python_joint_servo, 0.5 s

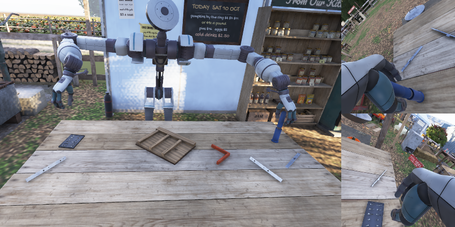R joints 78 97 -65 121 55 -62 67, 567 -582 256, 0 0 -100, 86 -51 0, 33, tips 21 31 153, 30 84 154, 6 84 154. L joints 105 92 -96 86 75 -49 20, 584 807 178, -16 7 -99, -93 -35 12, 52, tips 21 -22 153, 33 -94 154, 9 -94 155. Torso joints 481. Base. Camera 1712 -74 750, -90 10 -43, 8 100 5
right.servo_j([1.370, 1.694, -1.132, 2.106, 0.959, -1.075, 1.161])
right.gripper.move(0.033)
right.move_thumb(0.021, 0.031, 0.153)
right.move_index(0.030, 0.084, 0.154)
right.move_middle(0.006, 0.084, 0.154)
left.servo_j([1.825, 1.599, -1.671, 1.497, 1.302, -0.859, 0.347])
left.gripper.move(0.052)
left.move_thumb(0.021, -0.022, 0.153)
left.move_index(0.033, -0.094, 0.154)
left.move_middle(0.009, -0.094, 0.155)
torso.move(0.481)
base.move(0.000, 0.000, 0.000)

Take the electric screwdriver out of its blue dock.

right.move_middle(0.006, 0.083, 0.154)
left.servo_j([1.811, 1.595, -1.678, 1.494, 1.299, -0.837, 0.356])
left.move_index(0.034, -0.095, 0.154)
left.move_middle(0.009, -0.095, 0.154)
